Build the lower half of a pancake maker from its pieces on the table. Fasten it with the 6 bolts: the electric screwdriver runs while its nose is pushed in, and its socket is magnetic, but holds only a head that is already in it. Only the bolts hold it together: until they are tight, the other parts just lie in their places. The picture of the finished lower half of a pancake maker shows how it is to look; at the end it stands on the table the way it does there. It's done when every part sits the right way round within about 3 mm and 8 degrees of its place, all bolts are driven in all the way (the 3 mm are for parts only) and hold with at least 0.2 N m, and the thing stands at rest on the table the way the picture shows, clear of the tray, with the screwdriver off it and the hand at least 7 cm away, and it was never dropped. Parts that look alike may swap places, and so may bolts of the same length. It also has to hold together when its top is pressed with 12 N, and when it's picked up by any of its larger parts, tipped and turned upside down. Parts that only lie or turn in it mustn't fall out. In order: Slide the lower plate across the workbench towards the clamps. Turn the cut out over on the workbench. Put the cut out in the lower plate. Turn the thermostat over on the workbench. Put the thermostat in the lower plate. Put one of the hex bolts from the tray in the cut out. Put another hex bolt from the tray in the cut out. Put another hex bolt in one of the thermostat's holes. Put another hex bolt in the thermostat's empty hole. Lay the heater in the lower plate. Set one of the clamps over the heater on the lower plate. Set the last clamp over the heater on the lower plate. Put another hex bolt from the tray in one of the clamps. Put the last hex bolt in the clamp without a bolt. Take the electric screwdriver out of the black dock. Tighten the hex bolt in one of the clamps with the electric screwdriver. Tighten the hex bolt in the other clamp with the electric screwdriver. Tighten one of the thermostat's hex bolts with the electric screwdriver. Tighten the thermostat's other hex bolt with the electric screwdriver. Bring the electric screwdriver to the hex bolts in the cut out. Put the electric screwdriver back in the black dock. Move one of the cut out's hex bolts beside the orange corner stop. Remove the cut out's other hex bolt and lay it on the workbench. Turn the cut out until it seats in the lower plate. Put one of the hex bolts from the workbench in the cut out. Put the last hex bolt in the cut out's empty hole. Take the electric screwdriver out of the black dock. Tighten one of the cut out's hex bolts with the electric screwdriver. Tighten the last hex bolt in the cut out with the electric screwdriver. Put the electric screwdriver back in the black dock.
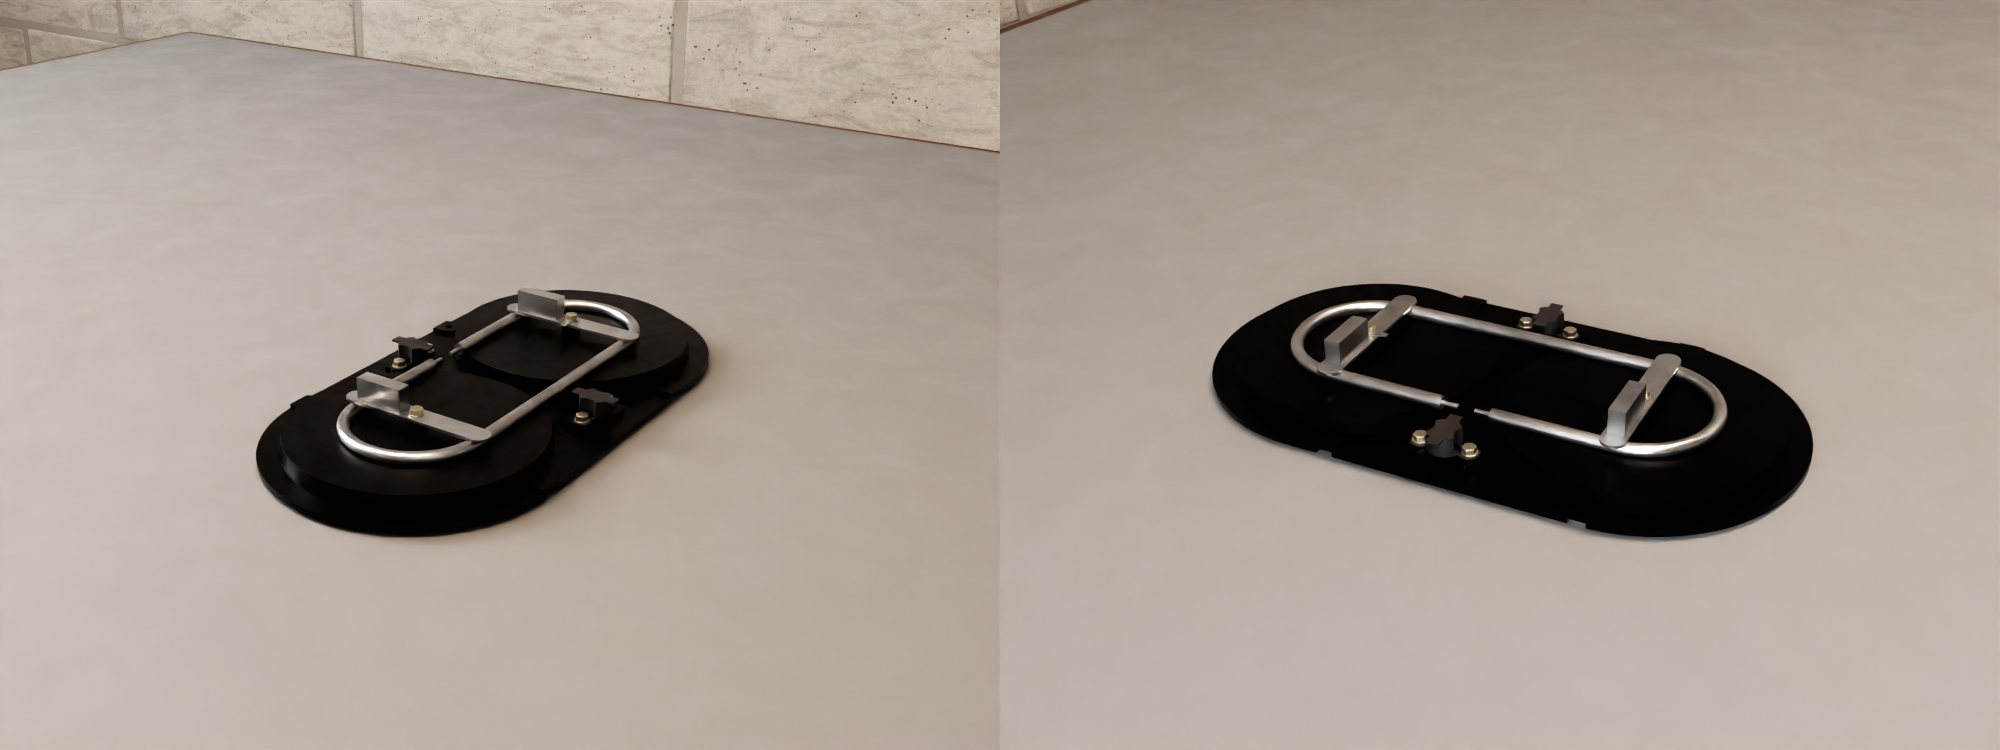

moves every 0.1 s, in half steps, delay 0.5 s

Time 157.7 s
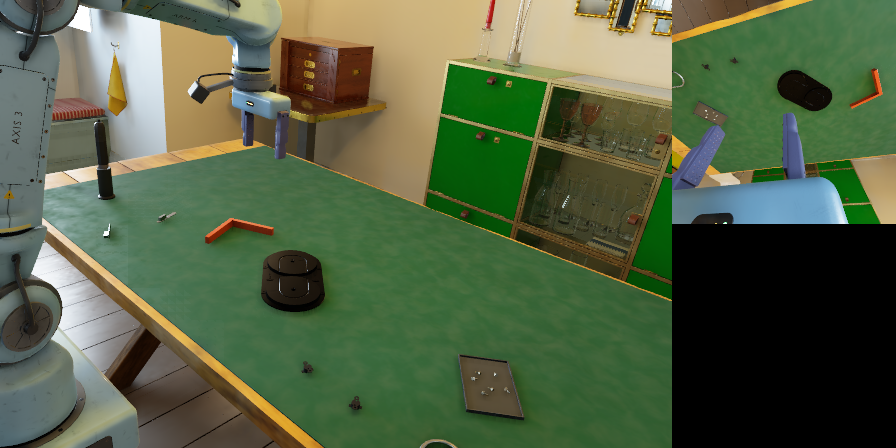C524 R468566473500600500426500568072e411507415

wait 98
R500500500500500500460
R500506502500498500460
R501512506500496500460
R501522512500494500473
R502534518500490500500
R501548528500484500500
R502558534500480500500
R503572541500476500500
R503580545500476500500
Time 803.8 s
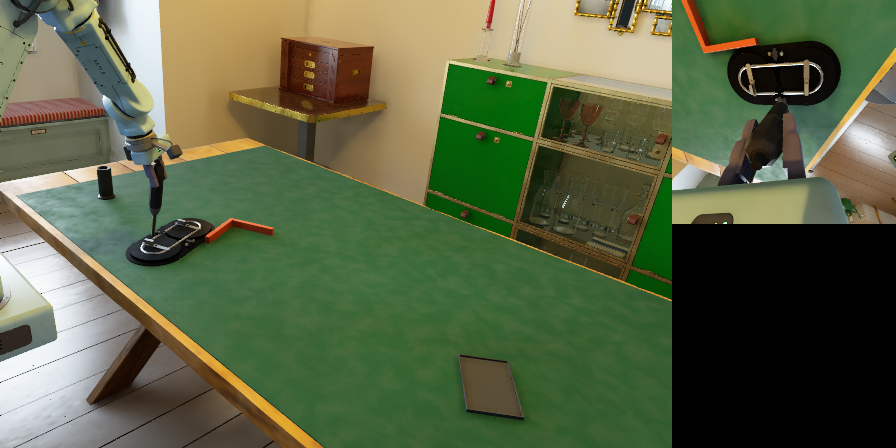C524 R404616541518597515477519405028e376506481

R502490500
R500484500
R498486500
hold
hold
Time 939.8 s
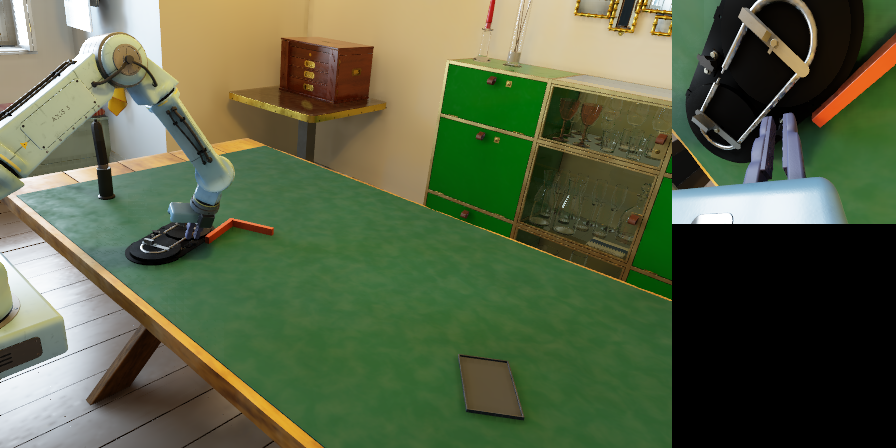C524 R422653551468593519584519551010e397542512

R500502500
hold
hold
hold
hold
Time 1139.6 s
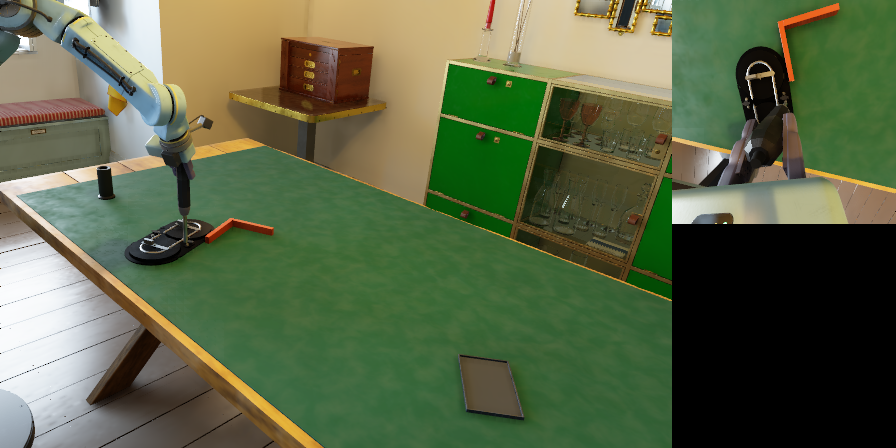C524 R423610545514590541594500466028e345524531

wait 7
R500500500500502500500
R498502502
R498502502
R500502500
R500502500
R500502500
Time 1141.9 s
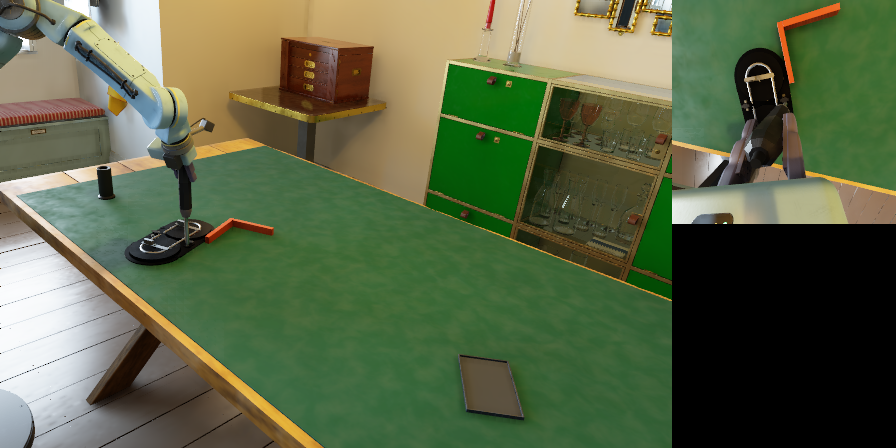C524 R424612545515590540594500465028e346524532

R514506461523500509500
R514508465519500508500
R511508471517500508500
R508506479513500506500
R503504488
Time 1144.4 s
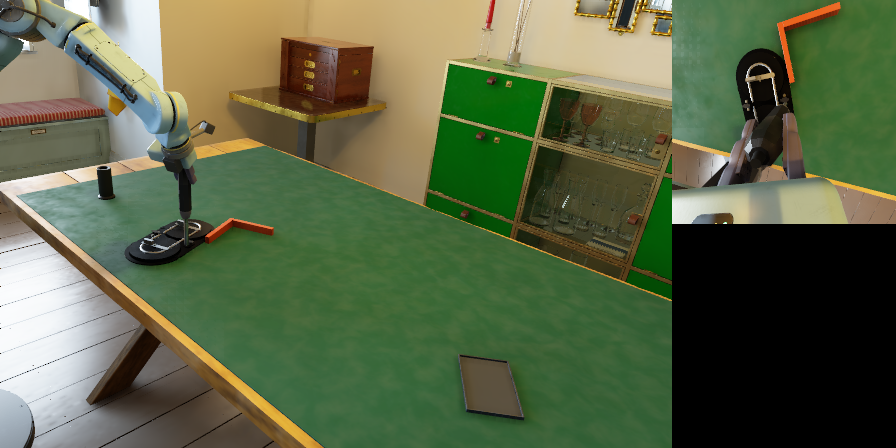C524 R424612544514589543593502465028e347525530

R500502500
R500506500
R500508500
R500508500
R500508500
R500510500
hold
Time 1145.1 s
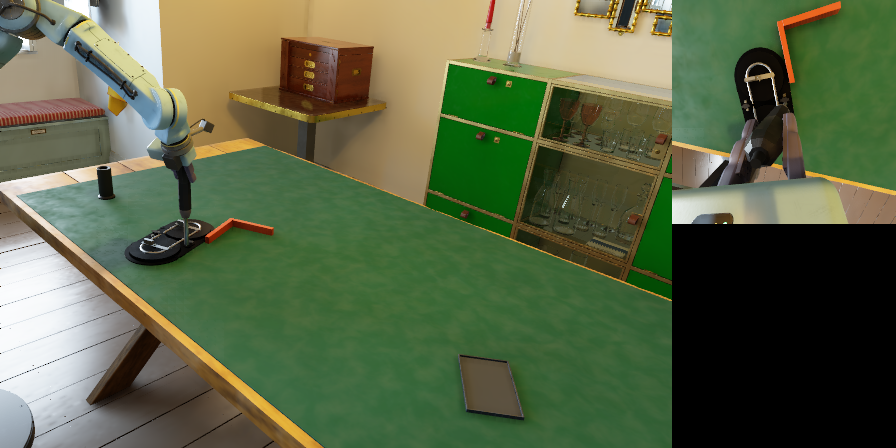C524 R423612545515590540593500465028e346524532

hold
R500510500
hold
hold
R500510500
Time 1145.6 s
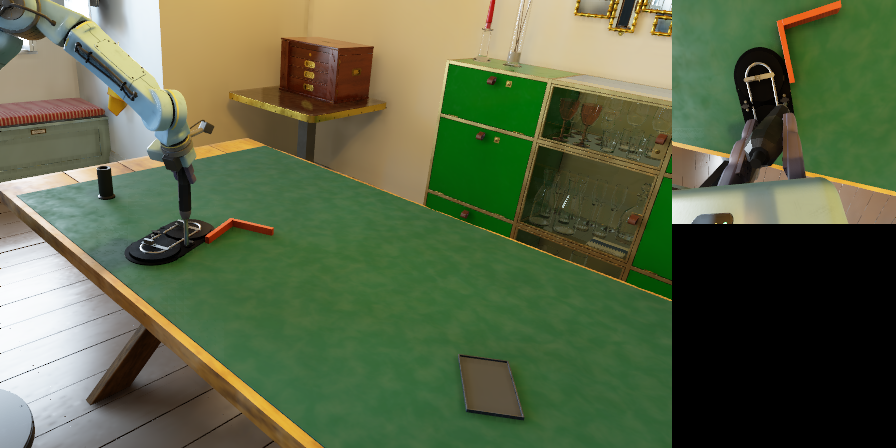C524 R423613545515590540593500464028e346524532

hold
R500510502
hold
hold
R500510500
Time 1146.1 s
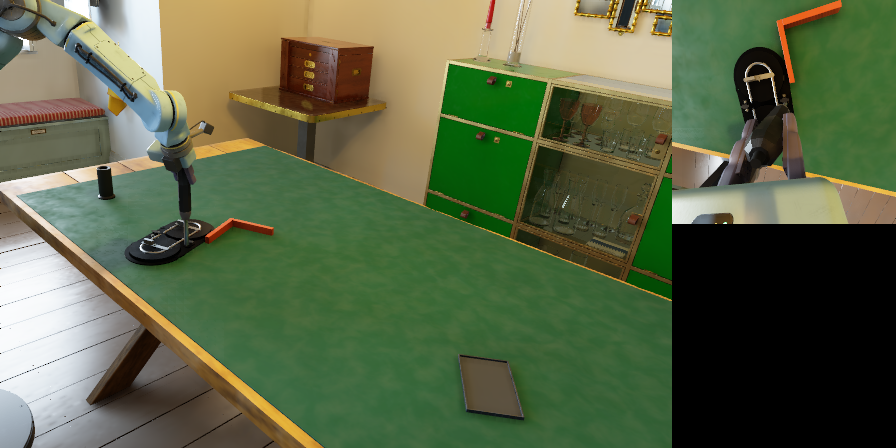C524 R423613545515590541593500464028e346525532

hold
hold
hold
hold
R502510500
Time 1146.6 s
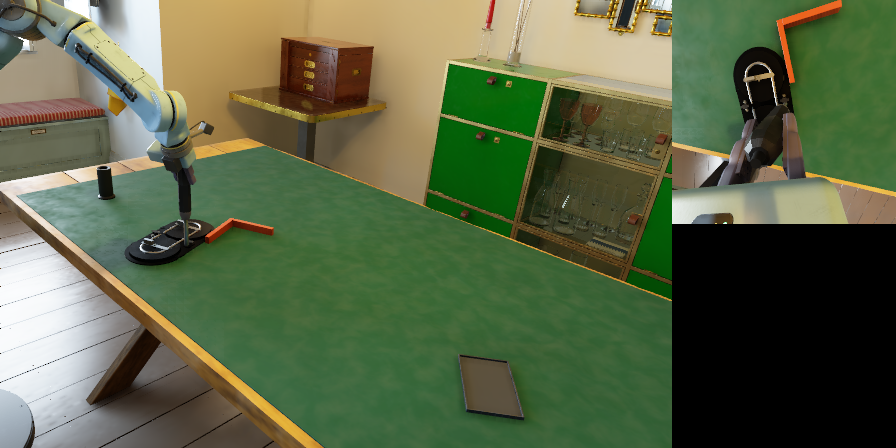C524 R423613545515590540593500464028e346525532

hold
R500512500
hold
hold
hold
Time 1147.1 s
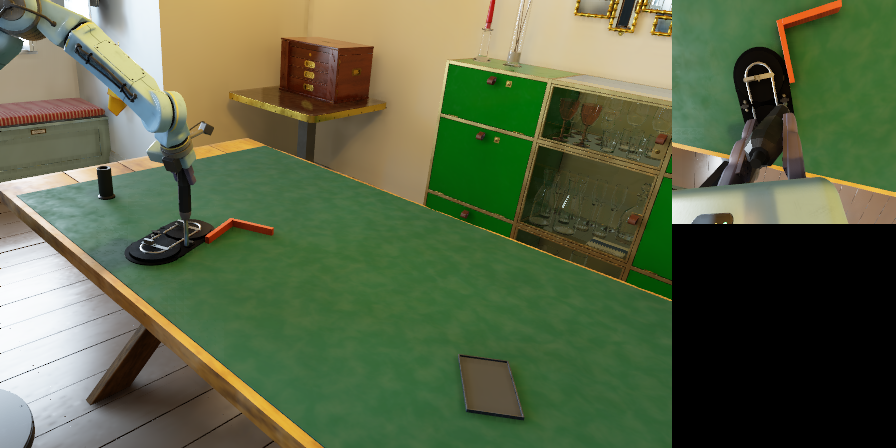C524 R423613545515590541593500464028e346525532

hold
hold
hold
hold
hold
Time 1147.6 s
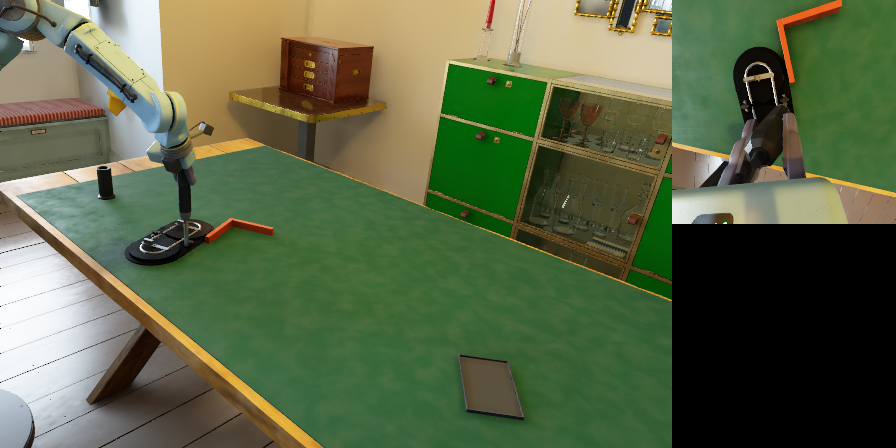C524 R423614545515590541593500464028e347525532

hold
R500512502
hold
R502512500498500500500
hold
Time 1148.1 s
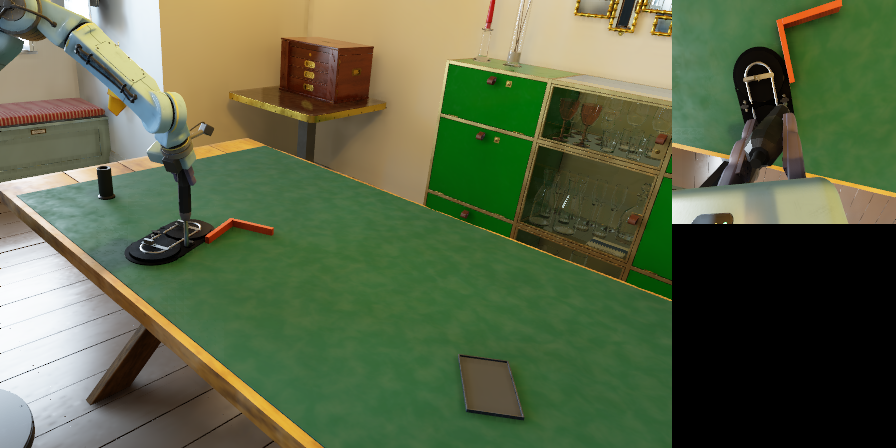C524 R423614545515590541593500464028e347525532

R500510500
hold
hold
hold
hold
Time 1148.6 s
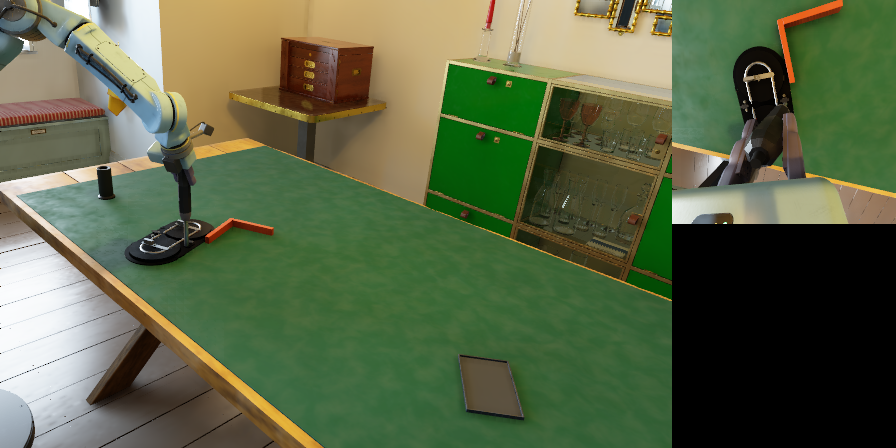C524 R423614545515590540594500465028e347525532

hold
hold
hold
hold
R502504498500500500500
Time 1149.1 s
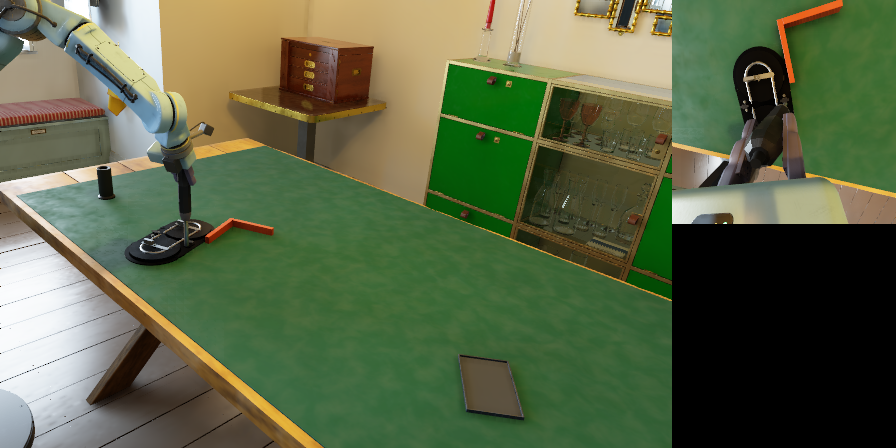C524 R423614545515590540594500465028e347525532

R505498494502500502500
R507500491506500505500
R510504487508500505500
R514504483509500509500
R516506482511500509500
R517508478513500510500
R517508478515500510500
R519508478515500512500
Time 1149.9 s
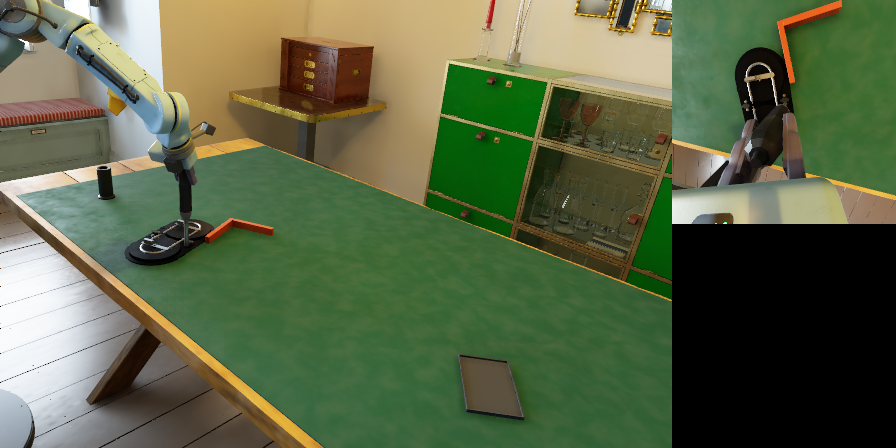C524 R425613543512589545594505465028e349526529

R517510478515500512500
R516510480513500510500
R514508481513500510500
R512508483511500507500
R510506487509500505500
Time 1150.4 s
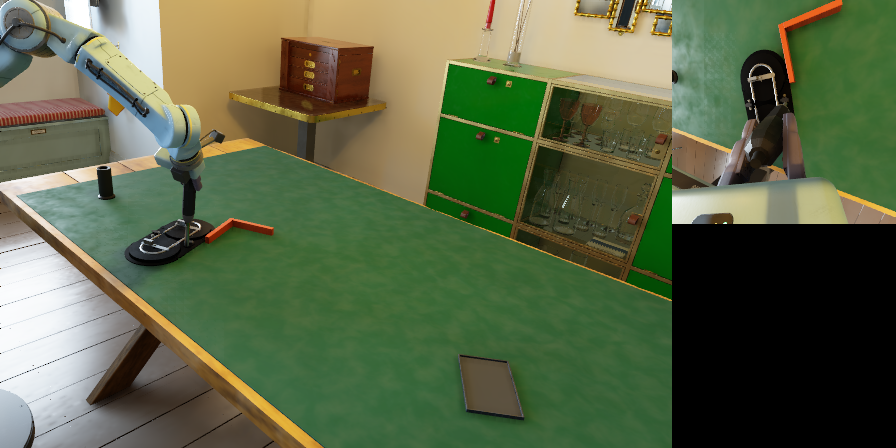C524 R429614538504583555592518466028e355531523

R507504491506500505500
R505502494
R502498496
R502492498
R500486500
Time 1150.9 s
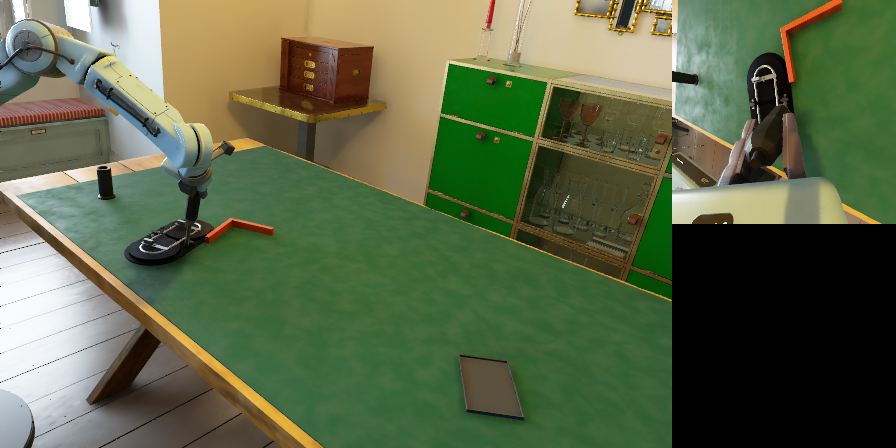C524 R433616533495575566590532470028e364541513

R498484500
R500490500
hold
hold
R498498500502500500500
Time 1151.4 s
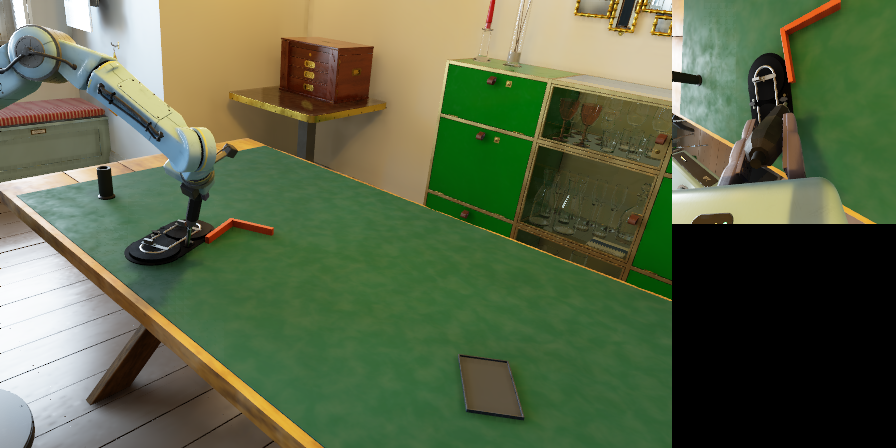C524 R434616532495575566590533470028e365542512

hold
R500498500
hold
R500500500
hold
hold
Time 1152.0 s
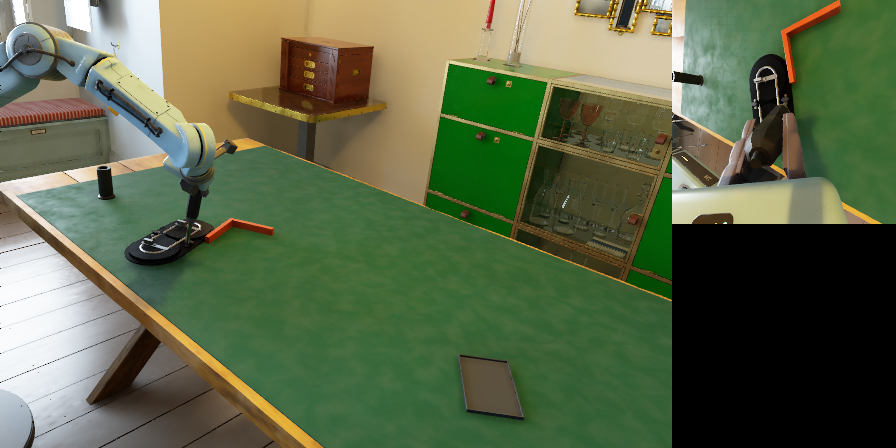C524 R433614532495575566590533470028e364540512

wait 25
R500494500
R500486500
R498474504
R493464507
R479460524498498500500
R461462544494496497500
R442468564492494497500
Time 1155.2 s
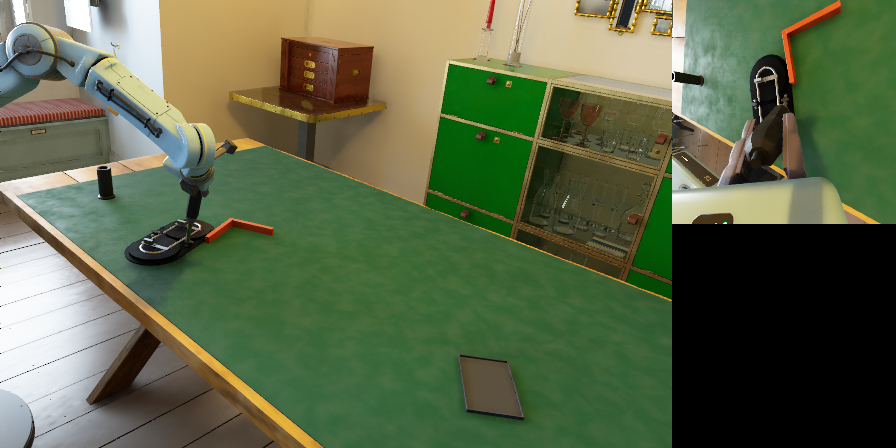C524 R434614532495574567590533471028e364540512

R434474571492492495500
R431476575492492495500
R429476579491490495500
R429476579491490495500
R427474578492492495500
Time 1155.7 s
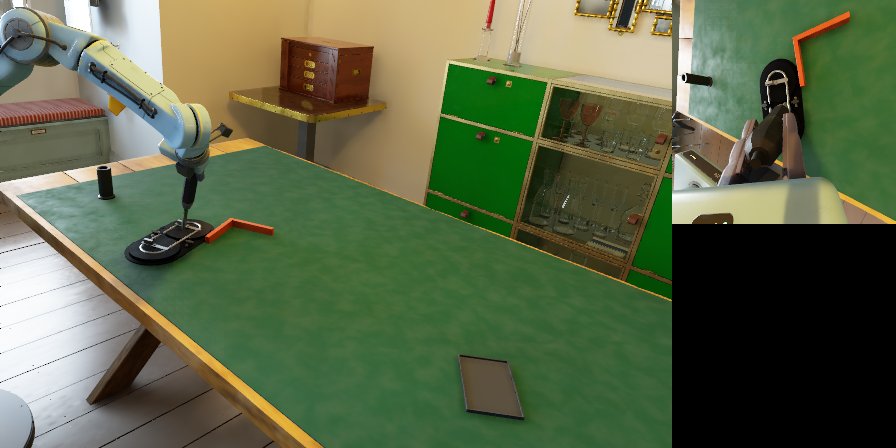C524 R427604539495576564591530471028e355530519

R425474576493492493500
R421476576493490493500
R421476574493490493500
R421476576493490493500
R423476574493490493500
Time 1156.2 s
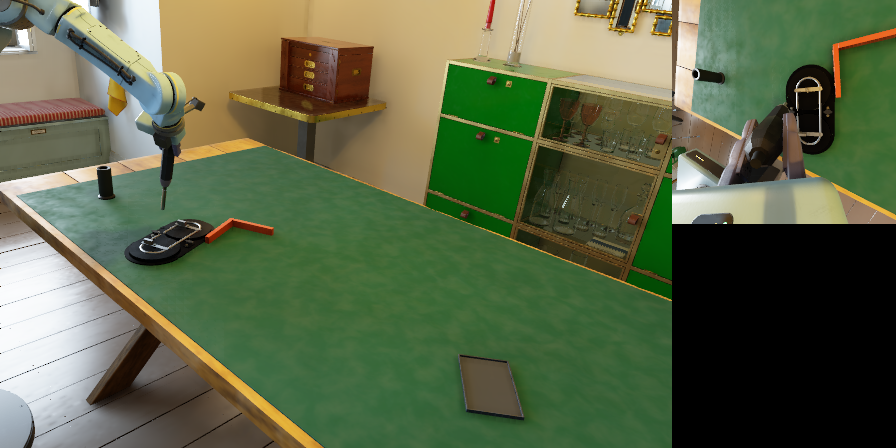C524 R408598561494582557595523477028e337516530

R423478574493490493500
R421478572493492491500
R419478573493490491500
R421478572495490491500
R426482564495492493500
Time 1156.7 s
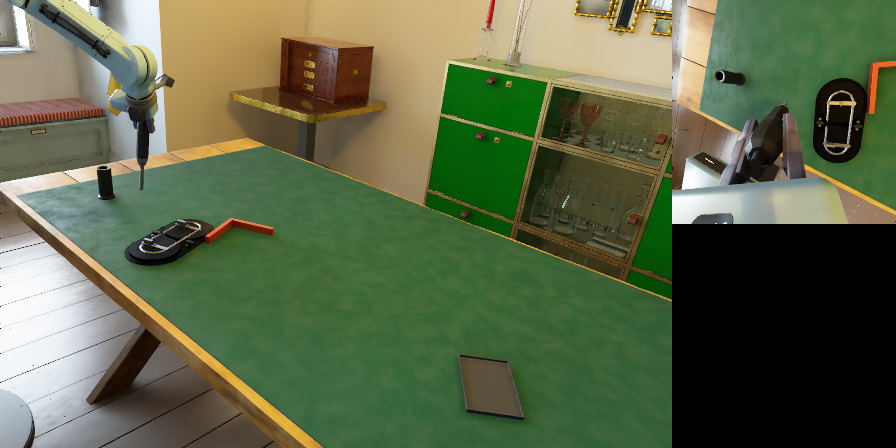C524 R388593579496586551598515483028e321509535

R431486559496494496500
R440492554498494496500
R451498543
R458500535500498498500
R464502530
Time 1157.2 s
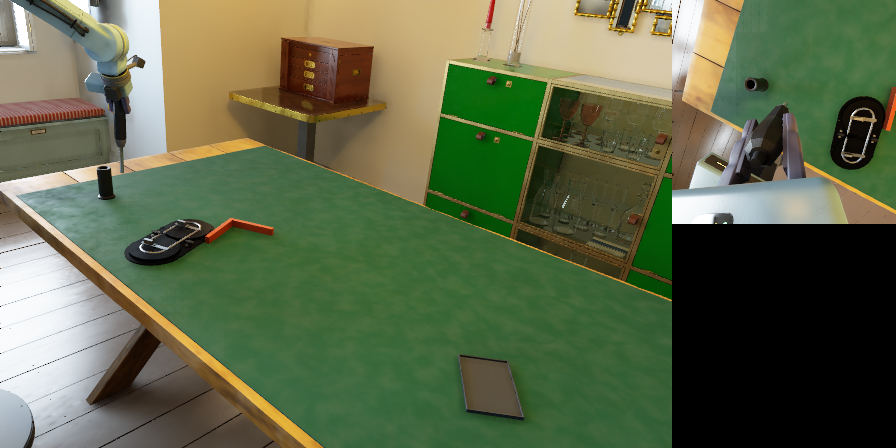C524 R366587600499589545600505492028e305504538

R469504527
R478502520
R485500512
R493500505
hold
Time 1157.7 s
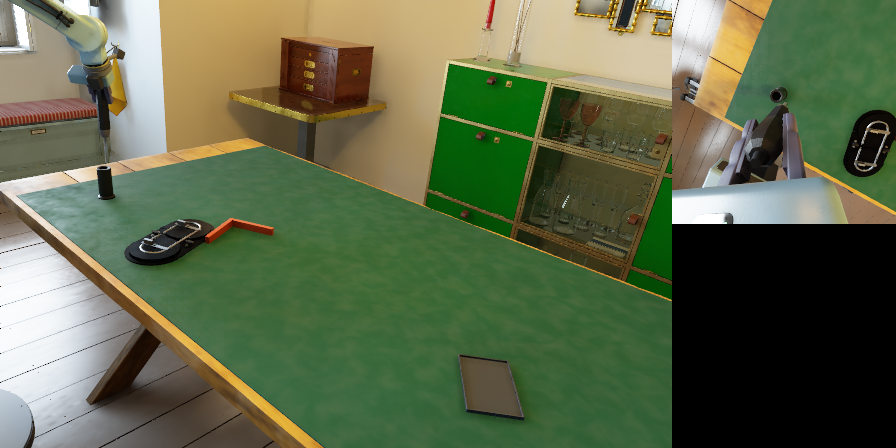C524 R349586614501590543600501496028e297503541

R500498500498500500500
hold
hold
hold
hold
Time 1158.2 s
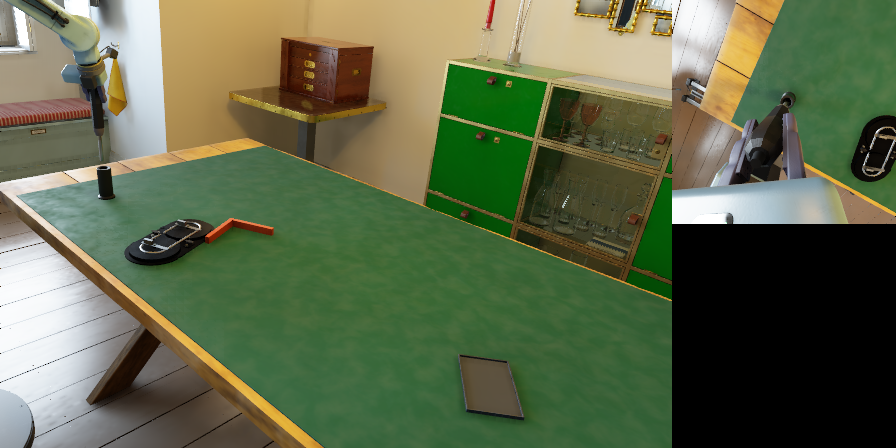C524 R345587618501590543600501496028e296503543

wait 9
R500502500
R502508500
R504516500502500500500
R504522500
R502534500
R500546500
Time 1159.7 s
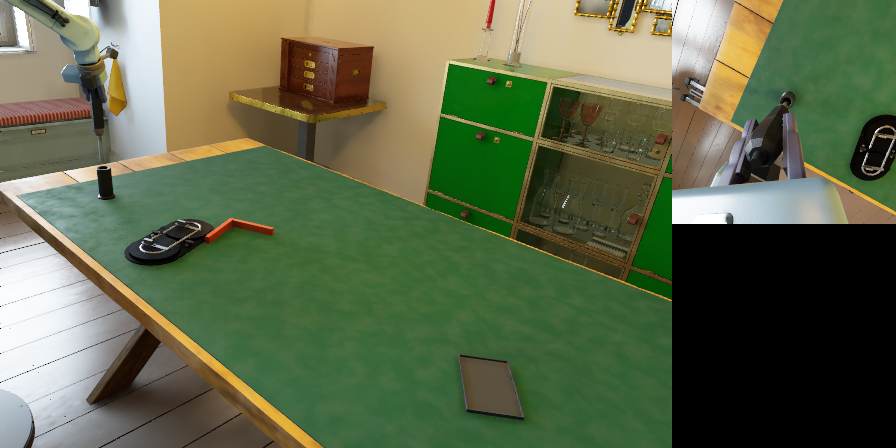C524 R345587618501591542600501496028e295503543

R500550500
R500552500
R500550500500502500500
R498550498
R498540498
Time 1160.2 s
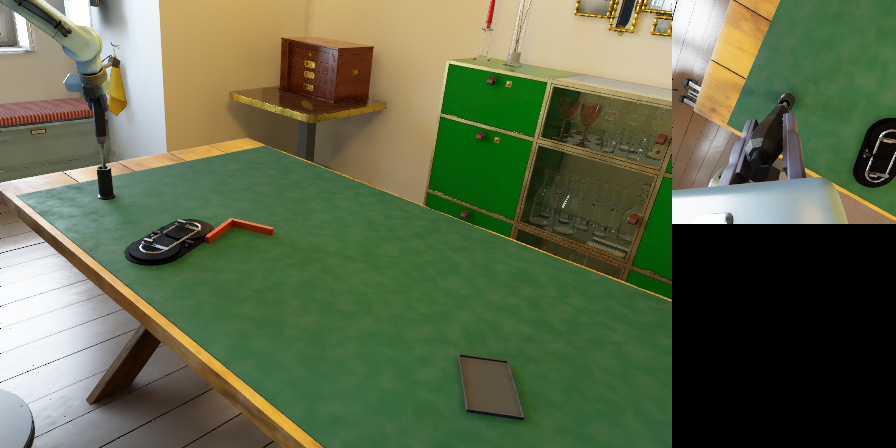C524 R346594618501590543600501496028e297504545

R500528498
R498520498
R500512498
R500506500
hold
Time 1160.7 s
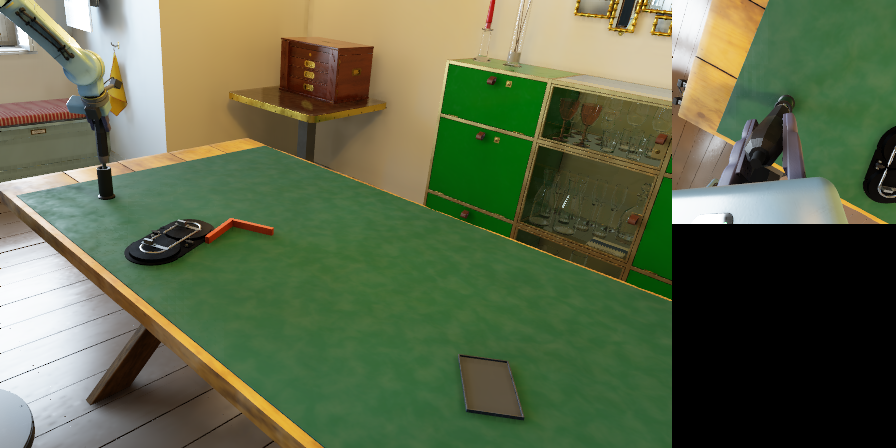C524 R346609618502590543600501495028e303509552

hold
hold
hold
hold
R500500500
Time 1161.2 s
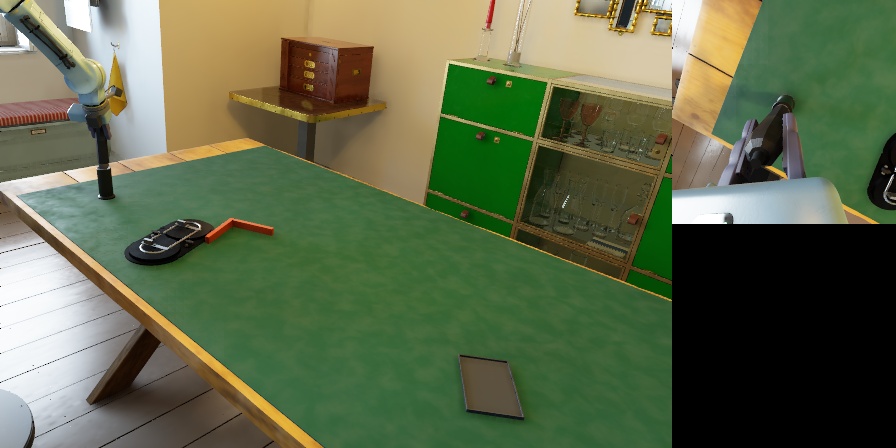C524 R346613618501590543600501495028e305510553

R500502500
R500504500
R502504500
R502504500
R500506500
R500498500
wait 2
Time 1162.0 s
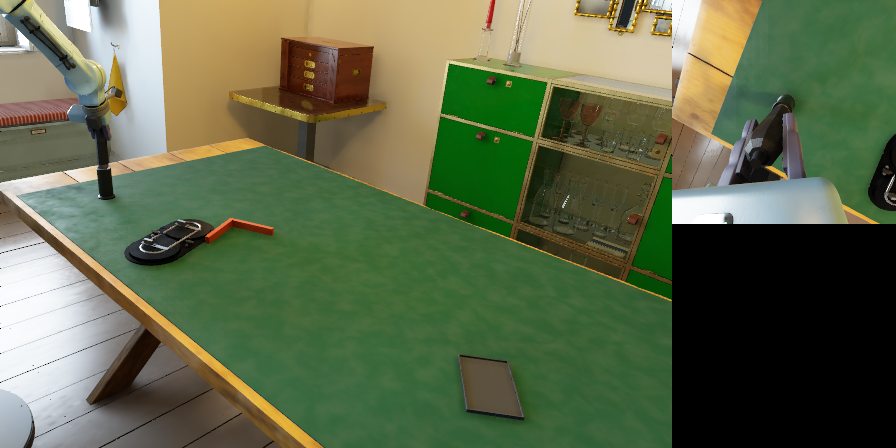C524 R345614618501591542600501495028e305510553

hold
hold
hold
R502500502500500500517
R502500502500500498500
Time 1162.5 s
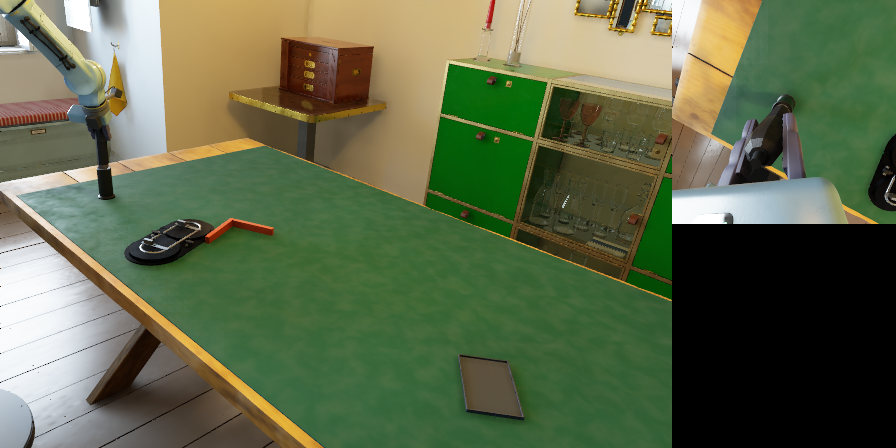C524 R345614618501590543600501495028e305510553

hold
hold
hold
hold
hold
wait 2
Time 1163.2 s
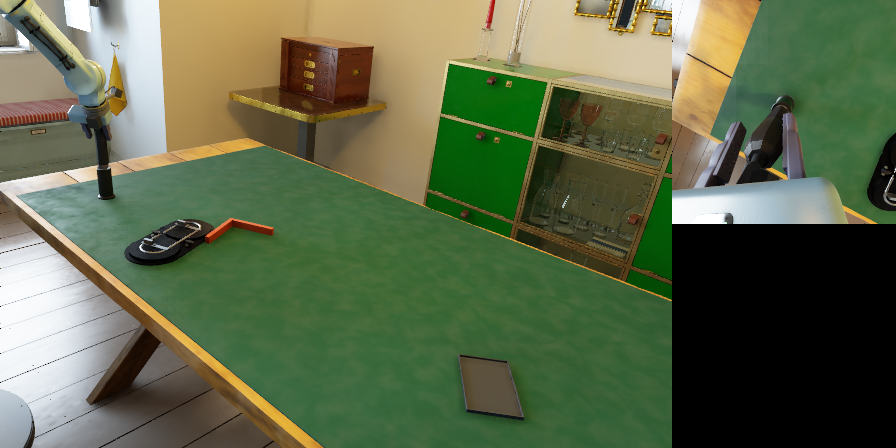C524 R346614618502590543600500495045e305510553

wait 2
R502500500
hold
R504496498
R502490498
R502480500
R500470500
R500456500
R500446500
R500442500
R502450500
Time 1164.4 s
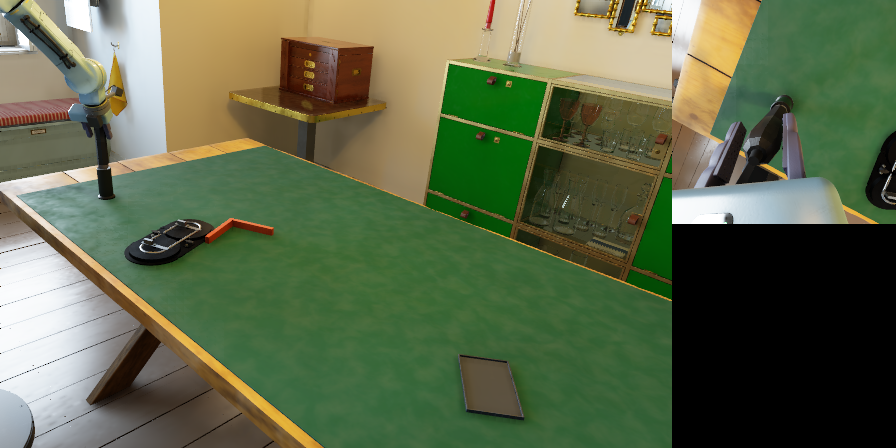C524 R346612618502590543600500495045e305510553

R500464500
R500478500
hold
hold
hold
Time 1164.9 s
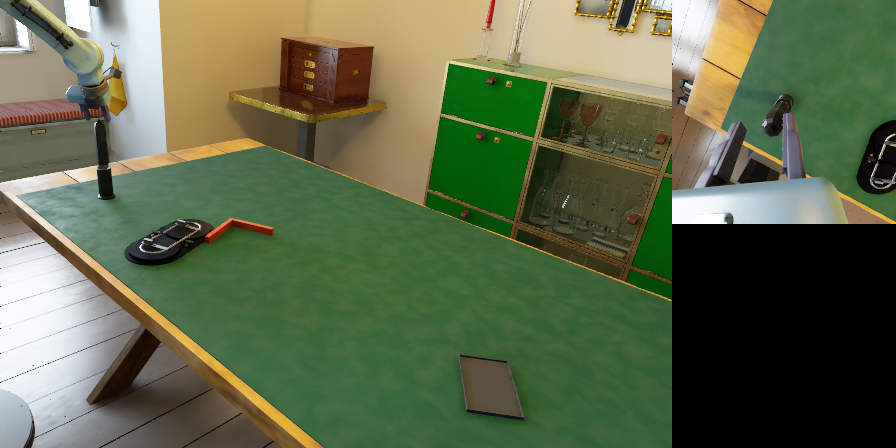C524 R346598618502590543600500495045e299506547

hold
R500500500
hold
hold
hold
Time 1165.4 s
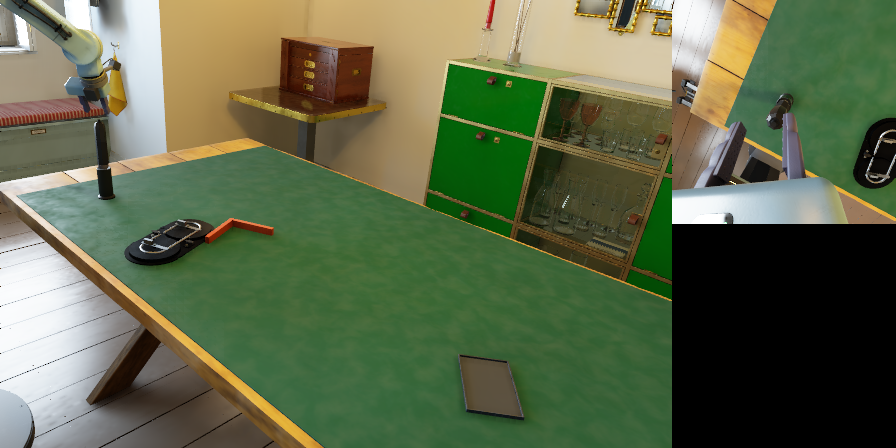C524 R346595618502590543600500495045e298505546

hold
hold
hold
hold
hold
